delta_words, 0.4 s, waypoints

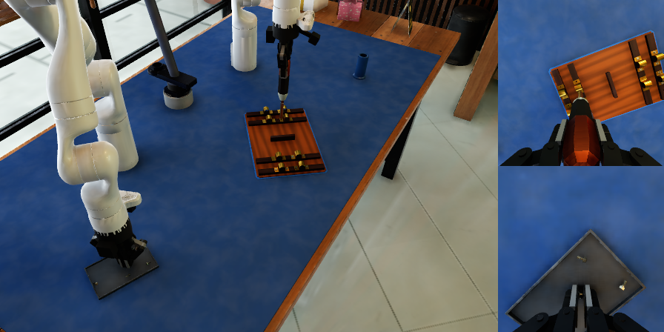R -291 828 544, 0 100 0, 99 0 -16, 6. L 107 648 1092, 3 100 -2, -23 -1 -97, 30. Camera 1617, 0 70 72, 100 0 0

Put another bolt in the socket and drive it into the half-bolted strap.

R right 0 tipaway 0 open 2 L down 1 tipaway 0 close 30
